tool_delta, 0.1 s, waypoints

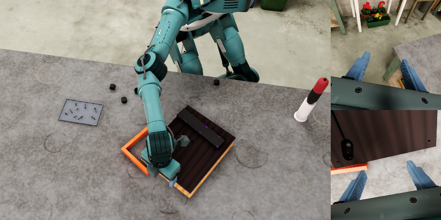R -8 994 398, 1 100 0, 76 -1 -64, 80. L 790 803 933, 61 58 -54, -66 1 -75, 62. Base. Camera 1830, 0 84 54, 100 0 0

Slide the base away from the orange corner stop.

R499499513501499501500 L500500500500500500500 B500500500
